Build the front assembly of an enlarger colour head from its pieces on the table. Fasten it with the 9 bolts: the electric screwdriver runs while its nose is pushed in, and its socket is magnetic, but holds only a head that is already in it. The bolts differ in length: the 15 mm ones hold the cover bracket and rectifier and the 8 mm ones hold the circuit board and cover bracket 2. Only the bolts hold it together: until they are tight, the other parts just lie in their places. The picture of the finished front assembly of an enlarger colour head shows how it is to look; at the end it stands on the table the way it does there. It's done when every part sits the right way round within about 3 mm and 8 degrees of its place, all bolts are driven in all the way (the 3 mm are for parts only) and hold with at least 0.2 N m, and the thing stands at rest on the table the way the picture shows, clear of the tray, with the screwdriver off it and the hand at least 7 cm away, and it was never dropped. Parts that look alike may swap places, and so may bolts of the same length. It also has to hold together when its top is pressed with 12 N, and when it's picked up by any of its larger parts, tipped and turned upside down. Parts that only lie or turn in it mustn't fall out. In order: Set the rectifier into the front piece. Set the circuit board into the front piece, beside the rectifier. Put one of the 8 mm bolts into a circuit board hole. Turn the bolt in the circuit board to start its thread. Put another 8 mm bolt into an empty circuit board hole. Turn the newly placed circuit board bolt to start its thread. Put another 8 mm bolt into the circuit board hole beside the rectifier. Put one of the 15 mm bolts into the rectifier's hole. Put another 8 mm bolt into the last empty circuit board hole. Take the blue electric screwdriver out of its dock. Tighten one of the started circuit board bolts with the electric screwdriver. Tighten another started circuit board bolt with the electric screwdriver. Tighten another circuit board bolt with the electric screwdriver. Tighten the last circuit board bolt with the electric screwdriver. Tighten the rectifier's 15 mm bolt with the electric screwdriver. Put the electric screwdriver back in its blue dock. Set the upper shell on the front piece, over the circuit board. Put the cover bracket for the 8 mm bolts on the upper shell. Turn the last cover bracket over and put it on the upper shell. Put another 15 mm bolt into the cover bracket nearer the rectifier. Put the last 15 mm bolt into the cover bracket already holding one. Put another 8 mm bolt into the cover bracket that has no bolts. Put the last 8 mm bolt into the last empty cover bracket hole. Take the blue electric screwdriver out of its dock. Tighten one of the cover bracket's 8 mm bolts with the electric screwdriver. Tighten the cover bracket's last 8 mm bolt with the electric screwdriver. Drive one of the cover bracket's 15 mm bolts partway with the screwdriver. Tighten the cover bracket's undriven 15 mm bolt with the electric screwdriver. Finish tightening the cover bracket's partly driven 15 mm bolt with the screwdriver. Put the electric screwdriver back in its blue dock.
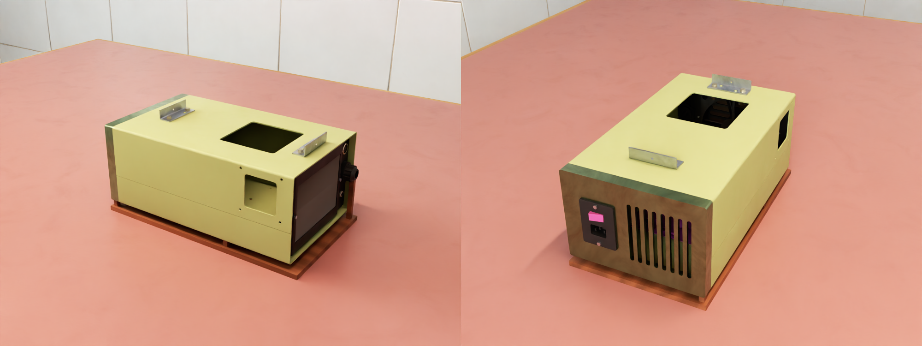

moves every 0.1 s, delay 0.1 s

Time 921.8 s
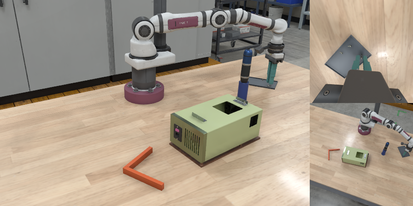C526 R630640589499600499523499403010

R500505500
R500508499500499501500
R500509499500498500500
R500508499500498500490
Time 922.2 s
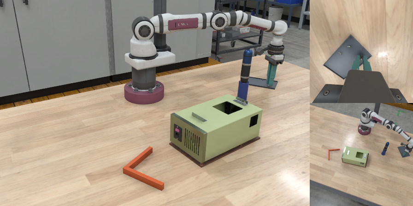C526 R630643589498600499524500403010

hold
hold
hold
hold
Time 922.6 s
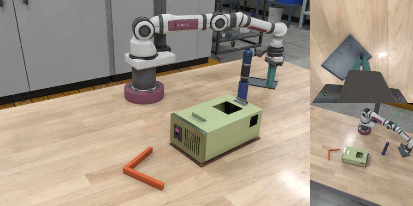C526 R630644589498600499525500403006

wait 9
R500498501
R499495501
R498492503500497500500
R495493508500492500500
R493496513500488501500
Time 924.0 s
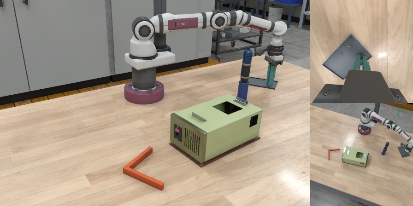C526 R629642590498600499528500404006

R491499516500486501500
R491501515500486500500
R493503512500489500500
R495505507501492500500
